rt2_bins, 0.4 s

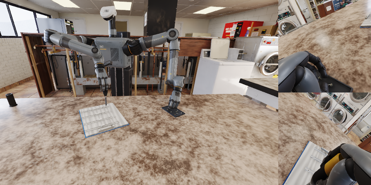R 388 83 926, 1 3 -100, 82 57 3, 27, tips 17 27 123, 26 70 124, 6 70 124, -14 42 56. L 288 538 782, 7 -28 -96, -98 -17 -2, 1, tips 17 -34 107, 25 -59 109, 6 -44 75, -13 -40 66. Base. Camera 1150 526 1245, -90 -23 -38, -26 97 2

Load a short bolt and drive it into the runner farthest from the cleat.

0 128 128 128 128 128 128 225 128 128 128 128 128 128 128 128 128 128 128 128 128 128 128 128 128 128 252 128 128 128 128 128 128 128 128 128 128 128 128 128 128 128
